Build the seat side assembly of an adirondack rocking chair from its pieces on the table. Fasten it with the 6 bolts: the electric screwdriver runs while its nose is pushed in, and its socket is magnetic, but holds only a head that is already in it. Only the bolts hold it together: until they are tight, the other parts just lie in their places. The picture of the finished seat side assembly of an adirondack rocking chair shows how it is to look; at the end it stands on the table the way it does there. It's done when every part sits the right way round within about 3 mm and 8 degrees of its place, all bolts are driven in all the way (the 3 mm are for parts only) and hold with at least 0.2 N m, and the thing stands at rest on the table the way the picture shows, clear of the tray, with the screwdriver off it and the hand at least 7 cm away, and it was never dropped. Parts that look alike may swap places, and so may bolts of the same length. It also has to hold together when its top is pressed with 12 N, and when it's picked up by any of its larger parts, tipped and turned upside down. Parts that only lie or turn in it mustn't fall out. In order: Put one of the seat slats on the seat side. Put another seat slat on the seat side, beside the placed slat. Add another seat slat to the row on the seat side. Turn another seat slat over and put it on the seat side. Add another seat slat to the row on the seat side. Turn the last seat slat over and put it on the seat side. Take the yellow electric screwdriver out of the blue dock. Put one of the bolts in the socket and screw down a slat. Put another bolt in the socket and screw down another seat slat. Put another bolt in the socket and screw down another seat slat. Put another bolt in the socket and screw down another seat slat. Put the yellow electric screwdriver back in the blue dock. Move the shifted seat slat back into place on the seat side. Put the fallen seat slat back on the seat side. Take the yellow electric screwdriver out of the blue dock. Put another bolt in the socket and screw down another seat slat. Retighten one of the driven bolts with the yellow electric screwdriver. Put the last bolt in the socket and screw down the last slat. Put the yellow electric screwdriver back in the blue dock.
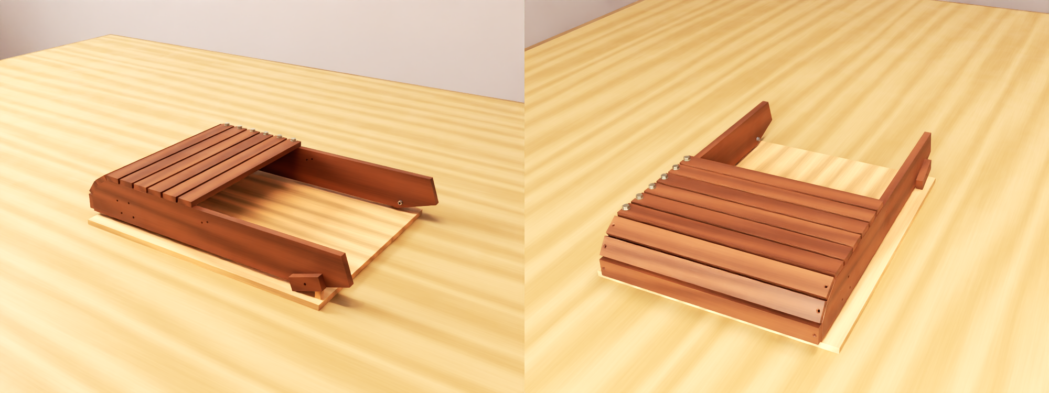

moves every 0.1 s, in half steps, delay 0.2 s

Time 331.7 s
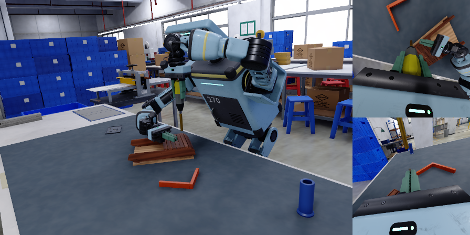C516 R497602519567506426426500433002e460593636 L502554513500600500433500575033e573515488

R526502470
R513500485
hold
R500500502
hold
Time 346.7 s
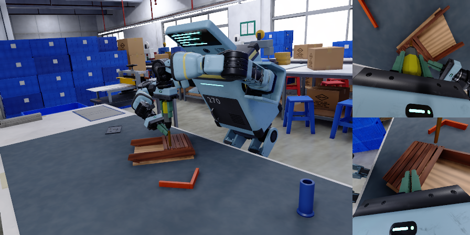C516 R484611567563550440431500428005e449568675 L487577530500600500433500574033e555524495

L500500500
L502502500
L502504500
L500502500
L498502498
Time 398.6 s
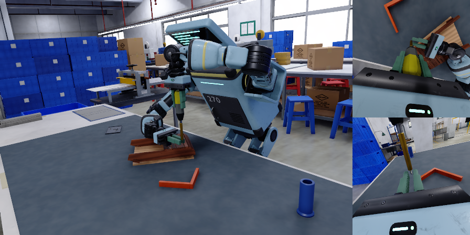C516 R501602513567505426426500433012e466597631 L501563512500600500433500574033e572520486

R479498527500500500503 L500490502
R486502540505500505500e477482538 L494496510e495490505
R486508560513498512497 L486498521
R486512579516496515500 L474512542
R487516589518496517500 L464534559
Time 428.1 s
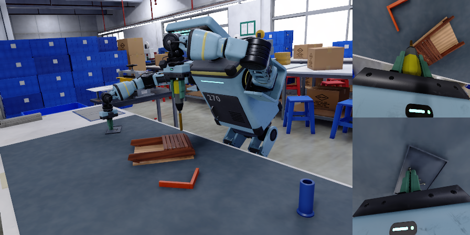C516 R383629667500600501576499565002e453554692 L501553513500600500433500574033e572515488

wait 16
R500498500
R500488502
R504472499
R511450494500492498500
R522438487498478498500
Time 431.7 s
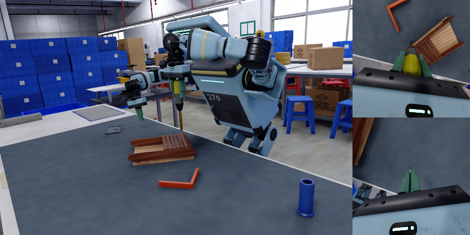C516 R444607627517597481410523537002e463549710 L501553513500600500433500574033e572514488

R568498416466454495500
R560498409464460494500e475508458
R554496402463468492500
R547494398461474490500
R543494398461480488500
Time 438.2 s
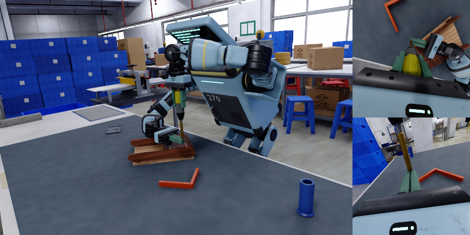C516 R502602512567506426426500433002e467597630 L502563513500600500433500574033e573520485

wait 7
R500500500500500500510
hold
hold
R497500505 L498492500
R492500510 L498486500
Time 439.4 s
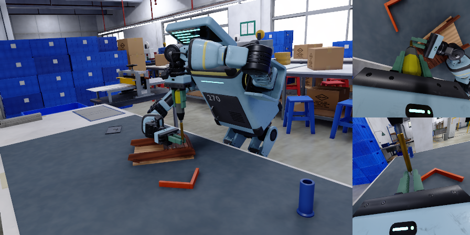C516 R502602512567505426426500433012e467597630 L502563513500600500433500574033e573520485

R486500519 L500476500e501484506
R480498529 L500468500
R478498529 L500474500
R481500525500500500503
R485502536504496507500 L497498507
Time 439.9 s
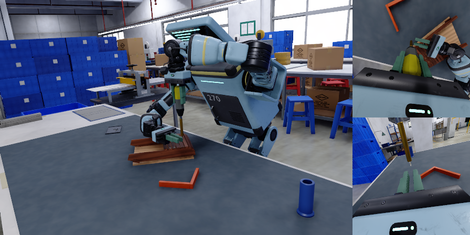C516 R499601517567506426426500433012e466597634 L501558513500600500433500574033e573517486

R490506555509490514497e464466543 L492500520
R494508577514484519500 L484514540
R495512591517480523497 L477536556500502500500
R497514597518478525500 L475548565
R499516600517476523500 L477550562e461508519
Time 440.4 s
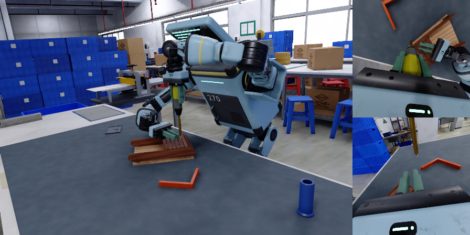C516 R495603535572522434433497426008e456588648 L498562520500600500433500574033e567518488

R499514600517474521500 L485544546
R499512598517472521497 L495536524
R497512591516472519500 L500524508
R495516579513476514506
R495520554510484508500
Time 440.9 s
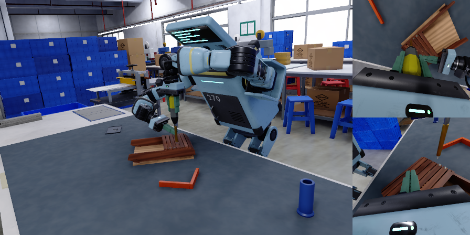C516 R495607559578544455451497413001e451579660 L495573530500600500433500574033e561520491

R500522527505492503500
R502516508e500498498
R500508500500498500500
hold
hold
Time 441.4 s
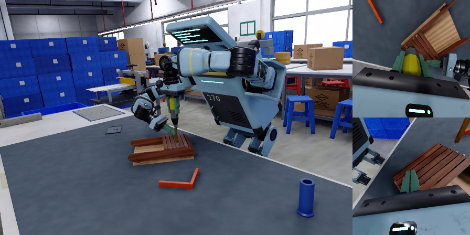C516 R494611569579550465460500409003e451576665 L495573531500600500433500574033e561521491

hold
hold
hold
hold
hold
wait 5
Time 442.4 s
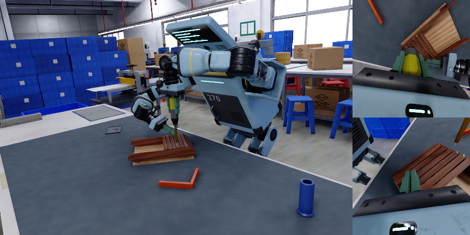C516 R494611569579550465460500408003e451576665 L495573531500600500433500574033e561521491

hold
hold
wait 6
L500500502
L501502504
L503502503
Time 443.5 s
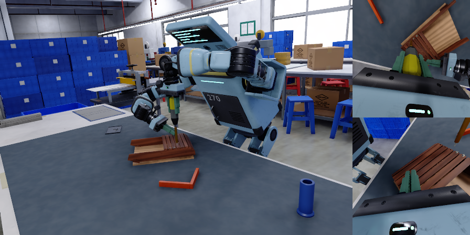C516 R494611569579550465460500408003e451576665 L495573531500600500433500574033e561521491

L504502501
L504502501
L502502502
L503502503
L503502503
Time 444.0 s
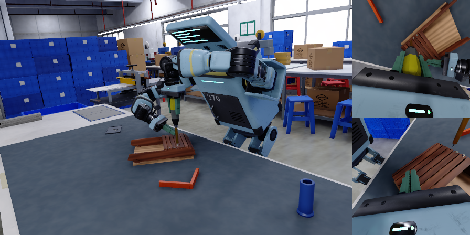C516 R494611569579550465460500408003e451576665 L495575531500600500433500574033e561521491

L502502502
L502502500
L500502498
L500502498
hold
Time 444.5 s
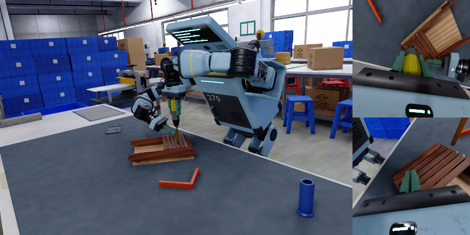C516 R494611569579550465460500408003e451576665 L496576532500600500433500574033e561522490

L500500500
L500502500
L500502500
L500498500
hold
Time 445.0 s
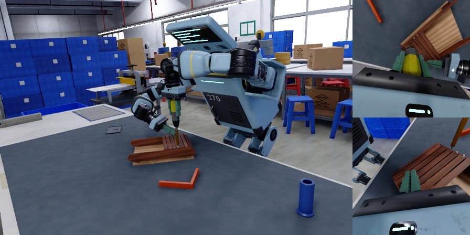C516 R494611569579550465460500408003e451576665 L496577531500600500433500574033e561522490

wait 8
L500498502500498500500
L500500502
L500502502
L500502500
L500502500
L500502500
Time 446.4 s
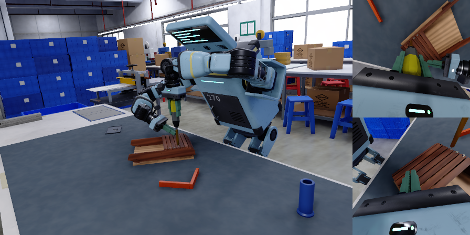C516 R494611569579550465460500408003e451576665 L496577531500600500433500574033e561523490

L502502500
hold
L500500500
L500502500
hold
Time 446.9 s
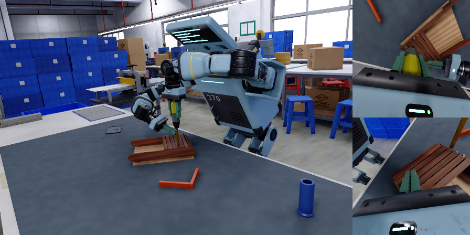C516 R494611569579550465460500408003e451576665 L496578531500600500433500574033e561523490

L502500500
hold
L500502502
L500504502
L500498500
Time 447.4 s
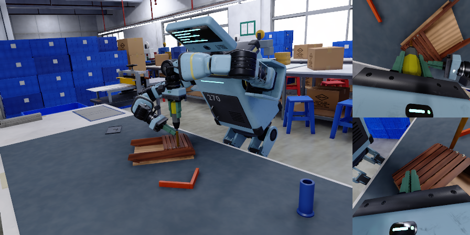C516 R494611569579550465460500408003e451576665 L496579531500600500433500574033e561523490

hold
hold
hold
hold
hold
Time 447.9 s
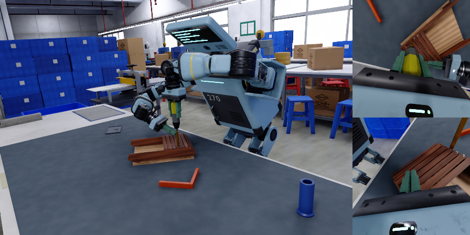C516 R494611569579550465460500408003e451576665 L496579531500600500433500574033e561523490

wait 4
R500502500
R500506498
R500510498 L502500502
R500510498 L502502502
R498508500 L500504500
R500506500 L500504500502500498500
R500504500
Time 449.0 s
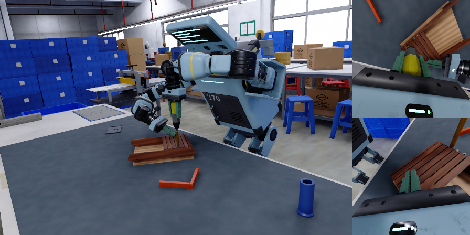C516 R494613568579550465460500408003e451577664 L496579531500600500433500574033e561523490

hold
R500504500
R500506500
hold
hold
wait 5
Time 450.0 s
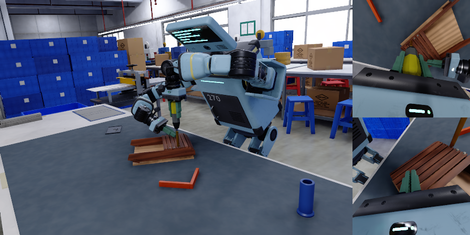C516 R494614568580549465460500408003e451577664 L496579531500600500433500574033e561524490

hold
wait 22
L500506500
L500508500
L498510500
L498512500
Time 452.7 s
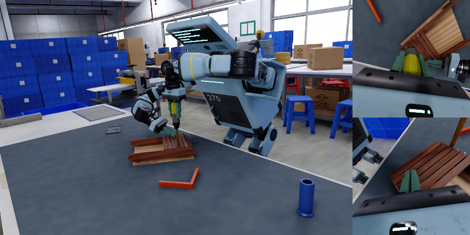C516 R494614568580549465460500408003e451577664 L496579531500600500433500574033e561524490

R498506500 L500512500
L500512498
hold
hold
hold
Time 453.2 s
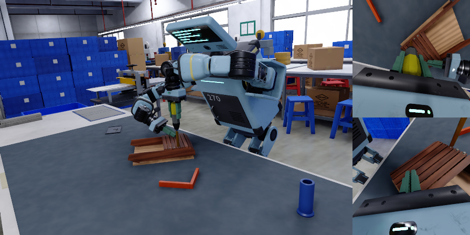C516 R493614568580549465460500408003e451577664 L496580531500600500433500574033e561524490

L500510500
hold
hold
L500510500
hold
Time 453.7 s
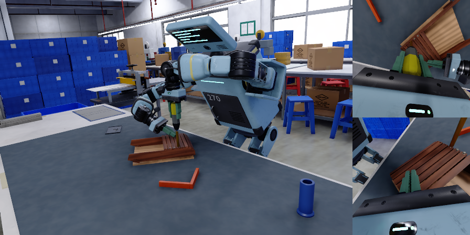C516 R493614568580549465460500408003e451577664 L496580531500600500433500574033e561524490

L500512500
hold
hold
hold
hold
